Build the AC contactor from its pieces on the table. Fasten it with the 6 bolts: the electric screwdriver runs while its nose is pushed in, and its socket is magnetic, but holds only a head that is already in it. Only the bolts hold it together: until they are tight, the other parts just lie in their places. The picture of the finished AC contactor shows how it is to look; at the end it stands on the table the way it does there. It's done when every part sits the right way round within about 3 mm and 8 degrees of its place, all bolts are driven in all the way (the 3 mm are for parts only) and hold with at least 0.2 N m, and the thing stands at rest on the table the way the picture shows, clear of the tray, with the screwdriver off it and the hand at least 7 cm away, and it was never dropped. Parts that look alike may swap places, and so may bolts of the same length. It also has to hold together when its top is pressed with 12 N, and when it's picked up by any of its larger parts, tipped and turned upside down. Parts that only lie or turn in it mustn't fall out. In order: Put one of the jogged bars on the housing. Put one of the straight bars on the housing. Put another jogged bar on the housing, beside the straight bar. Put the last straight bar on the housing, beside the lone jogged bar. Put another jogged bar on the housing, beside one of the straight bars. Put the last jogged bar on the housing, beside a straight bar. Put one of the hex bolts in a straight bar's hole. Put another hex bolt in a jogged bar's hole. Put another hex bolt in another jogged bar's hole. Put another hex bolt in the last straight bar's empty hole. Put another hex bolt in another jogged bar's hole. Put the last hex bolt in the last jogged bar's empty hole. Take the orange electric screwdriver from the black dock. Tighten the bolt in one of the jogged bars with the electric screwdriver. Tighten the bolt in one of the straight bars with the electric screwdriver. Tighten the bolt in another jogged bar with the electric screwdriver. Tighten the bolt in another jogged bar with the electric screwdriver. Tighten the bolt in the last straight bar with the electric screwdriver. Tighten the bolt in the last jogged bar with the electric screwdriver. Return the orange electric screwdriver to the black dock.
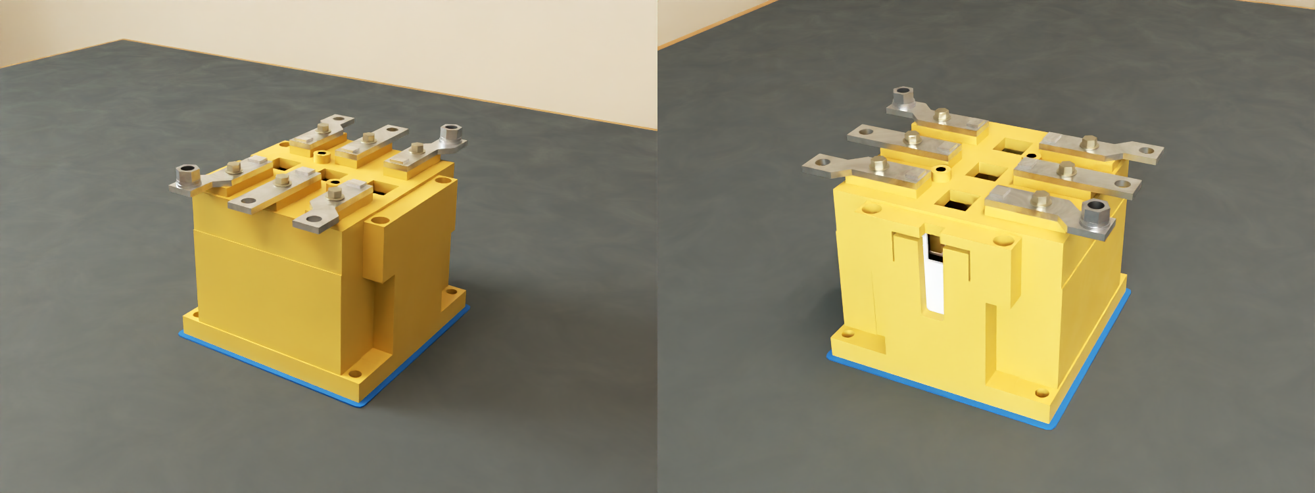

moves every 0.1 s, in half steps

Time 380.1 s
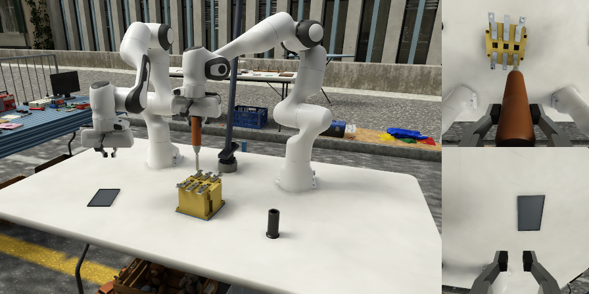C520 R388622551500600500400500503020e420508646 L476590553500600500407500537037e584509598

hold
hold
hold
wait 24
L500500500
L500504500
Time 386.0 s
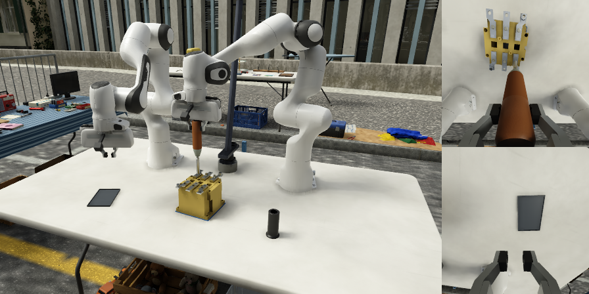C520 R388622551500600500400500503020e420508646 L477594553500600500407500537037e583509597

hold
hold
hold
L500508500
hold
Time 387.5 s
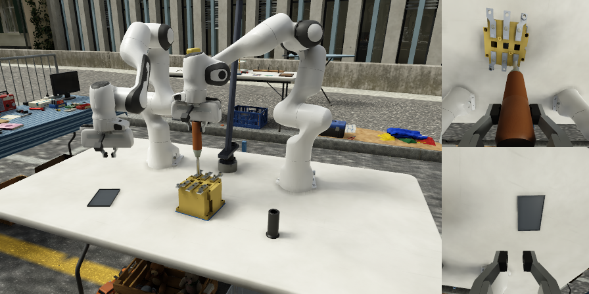C520 R388622551500600500400500503020e420508646 L477595553500600500407500536037e583509597

hold
hold
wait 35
L502502500
L502490500
L502478498
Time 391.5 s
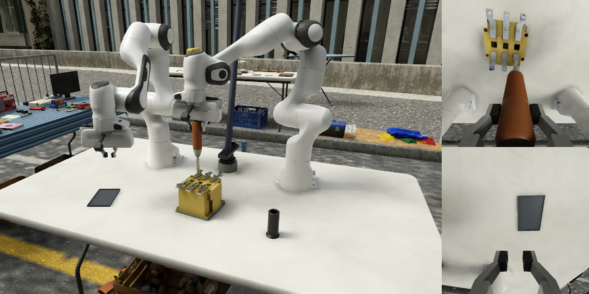C520 R388622551500600500400500503020e420508646 L477594553500600500407500537037e583509598

L504470498
L514466492
L528478486
L538494480
L534502482
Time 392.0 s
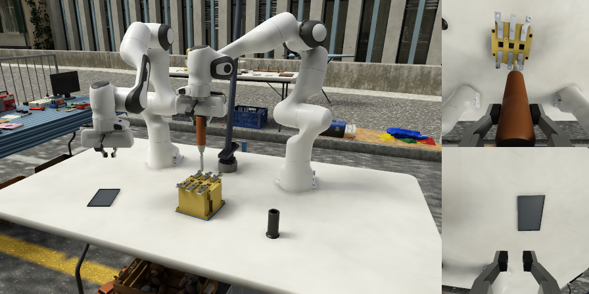C520 R388622551500600500400500503020e420508646 L482590551500600500407500537037e588509601

L522504488
L510502494
hold
L500496500
hold
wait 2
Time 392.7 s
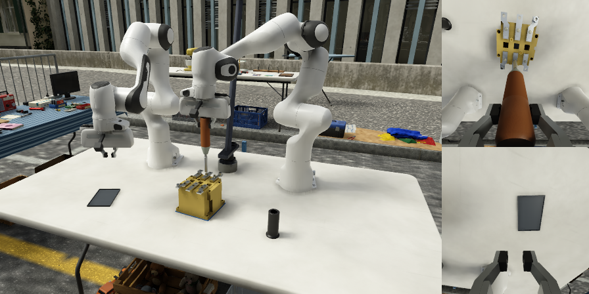C520 R388622551500600500400500503020e420508646 L485590549500600500407500537037e589509602

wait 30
L500500500
L500504498
L502506498
L502506498
L500506500
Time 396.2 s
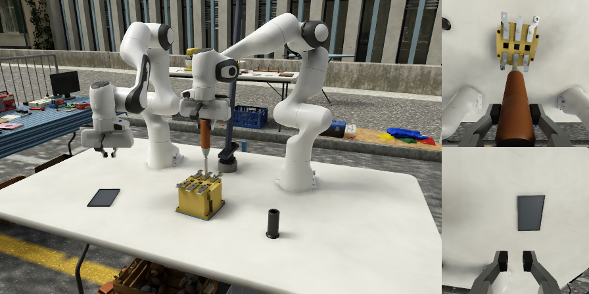C520 R388622551500600500400500503020e420508646 L485592549500600500407500537037e589509602

L500508500
L500510500
L500512500
L500510500
L500506500
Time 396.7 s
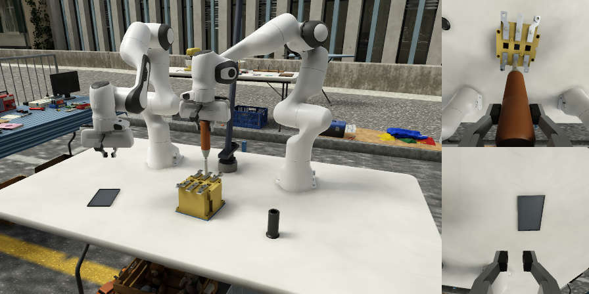C520 R388622551500600500400500503020e420508646 L485593549501600500407500537037e588509601

hold
hold
hold
L500506500
hold
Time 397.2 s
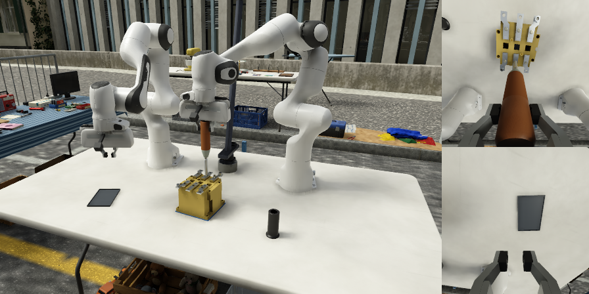C520 R388622551500600500400500503020e420508646 L485594549500600500407500537037e588509601

hold
L502506500
hold
hold
L500506500
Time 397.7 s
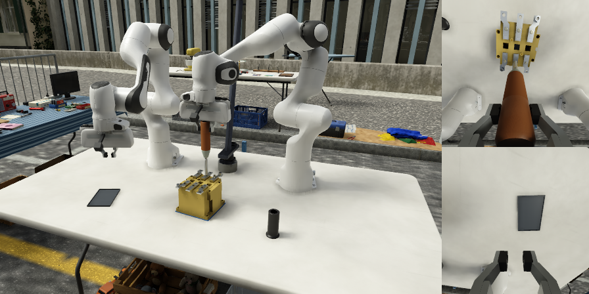C520 R388622551500600500400500503020e420508646 L485594549500600500407500537037e588509601

hold
L500506500
hold
hold
L500506500
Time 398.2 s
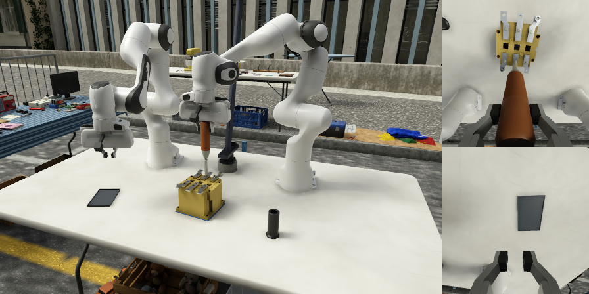C520 R388622551500600500400500503020e420508646 L485594549500600500407500537037e588509601

hold
hold
L502506500
hold
hold
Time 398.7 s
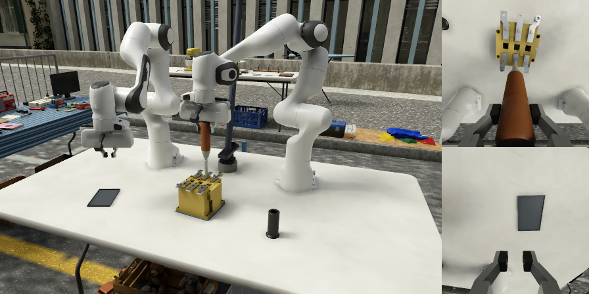C520 R388622551500600500400500503020e420508646 L485594549500600500407500537037e588509601

L500506500
hold
hold
hold
L500506500
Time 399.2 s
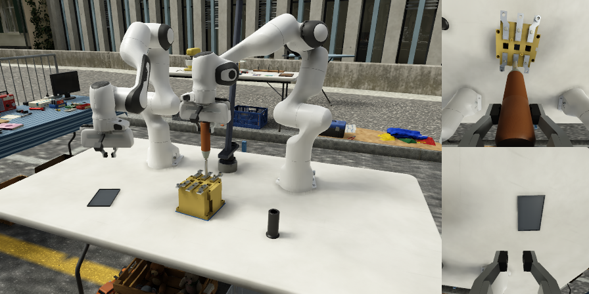C520 R388622551500600500400500503020e420508646 L485595549500600500407500537037e588509601

hold
L500506500
hold
L502506500
hold
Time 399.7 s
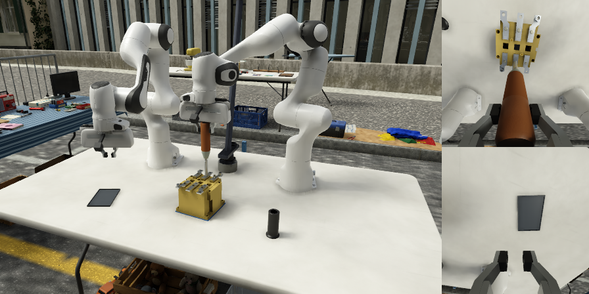C520 R388622551500600500400500503020e420508646 L485595549500600500407500537037e588509601

L502506502
L500506502
hold
L500506500
hold
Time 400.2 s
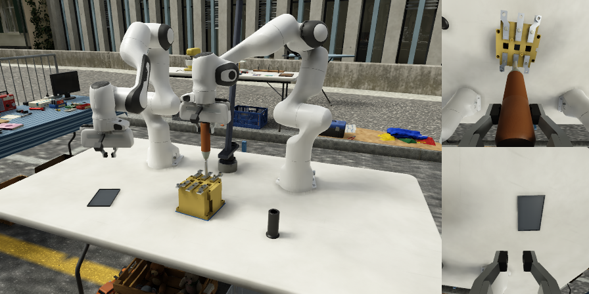C520 R388622551500600500400500503020e420508646 L485595549500600500407500536037e588509601

L500506500
hold
L500508500
hold
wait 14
L502502500
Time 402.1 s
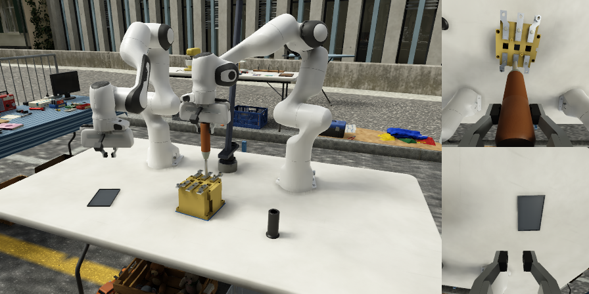C520 R388622551500600500400500503020e420508646 L485595549500600500407500537037e588509601

L502492500
L502480500
L504470498
L512462494
L526476484e516506522
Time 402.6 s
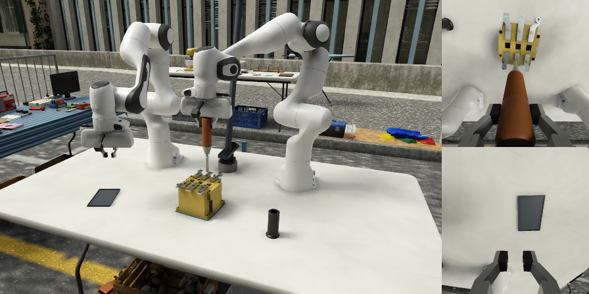C520 R388622551500600500400500503020e420508646 L487589548500600500407500537037e590509603

L536492478
L534502480
L524502486
L512502494
hold
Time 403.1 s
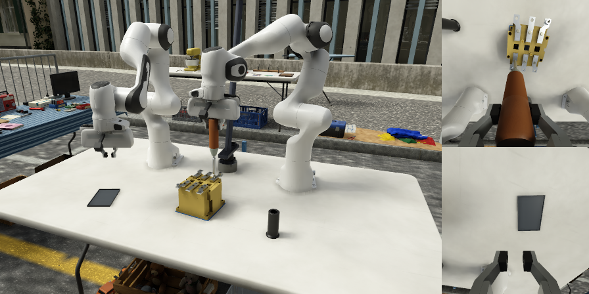C520 R388622551500600500400500503020e420508646 L494590544500600500407500537037e593510606

hold
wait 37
L500500500
L502504498
L502506500
L502506500
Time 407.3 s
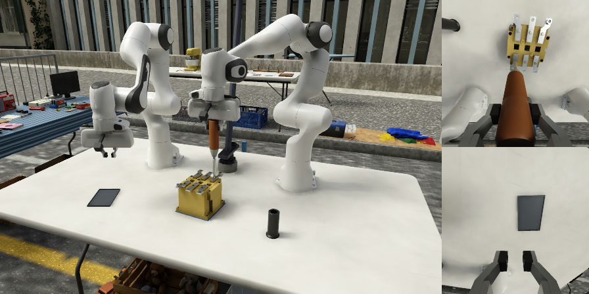C520 R388622551500600500400500503020e420508646 L494592544500600500407500537037e593510606

L502508500
L502508500
L502508500
L500512500
hold
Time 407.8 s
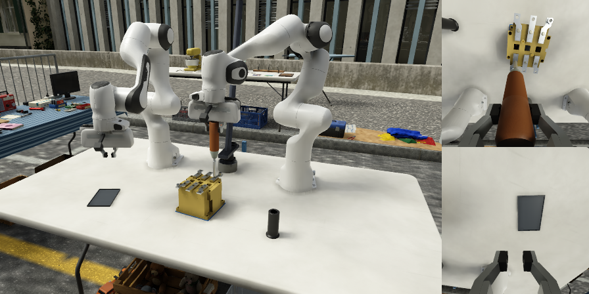C520 R388622551500600500400500503020e420508646 L494593544500600500407500537037e593510606

L500508500
hold
hold
L502506500
hold
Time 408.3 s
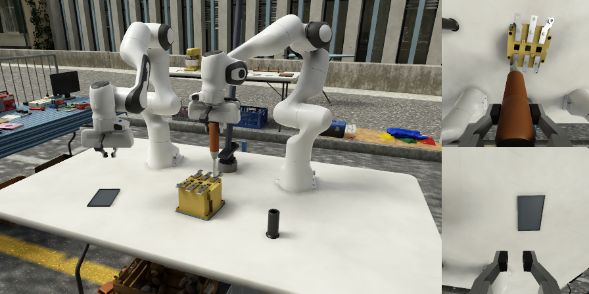C520 R388622551500600500400500503020e420508646 L494594544500600500407500537037e592510605

hold
L500506500
hold
hold
hold
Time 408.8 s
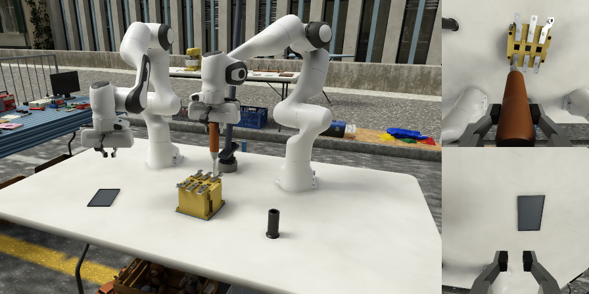C520 R388622551500600500400500503020e420508646 L494594544500600500407500537037e592510605

L500506500
hold
L500506502
hold
hold
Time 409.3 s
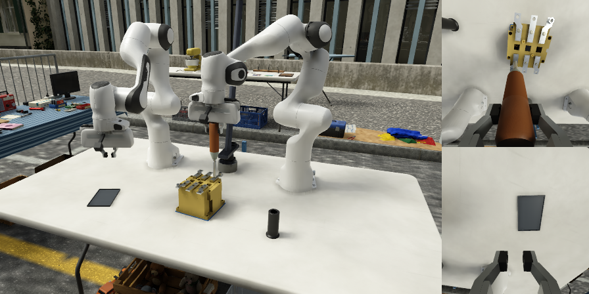C520 R388622551500600500400500503020e420508646 L494594544500600500407500537037e592510605

L500506500
hold
hold
hold
L502506500
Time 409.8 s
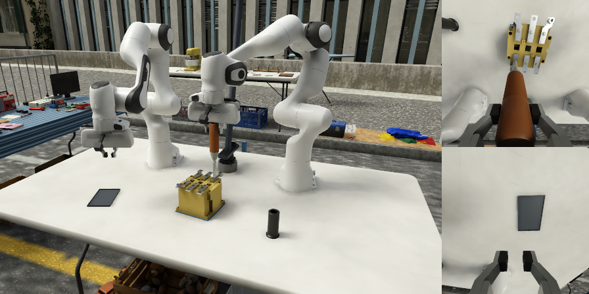C520 R388622551500600500400500503020e420508646 L494594544500600500407500537037e592510605

hold
L500506500
L500506500
hold
hold
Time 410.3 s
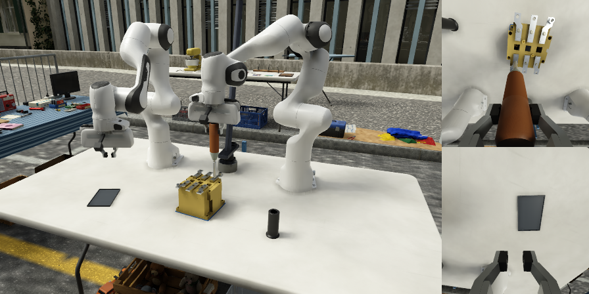C520 R388622551500600500400500503020e420508646 L494595544500600500407500537037e592510605

L500506500
hold
hold
L500506500
hold
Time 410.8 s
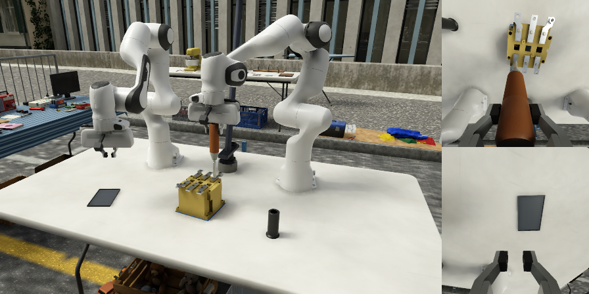C520 R388622551500600500400500503020e420508646 L494595544500600500407500537037e592510605

hold
L500506500
L500508500
hold
hold
